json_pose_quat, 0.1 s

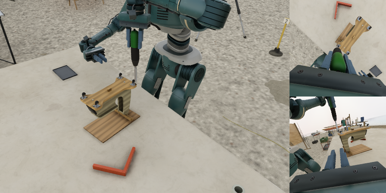R 359 -138 166, 1 100 0, 100 -1 1, 15. L 371 174 374, 11 7 -99, 57 -82 0, 34. Base. Camera 899 927 800, -49 -64 -60, -79 61 0
{"right": {"position": [0.359, -0.138, 0.166], "rotation": [0.496, -0.501, -0.501, -0.502], "gripper": 0.015}, "left": {"position": [0.371, 0.174, 0.374], "rotation": [0.019, -0.953, -0.296, -0.062], "gripper": 0.034}, "base": [0.000, 0.000, 0.000]}

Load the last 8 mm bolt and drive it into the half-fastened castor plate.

{"right": {"position": [0.358, -0.138, 0.166], "rotation": [0.497, -0.501, -0.500, -0.502]}, "left": {"position": [0.371, 0.174, 0.369], "gripper": 0.000}}
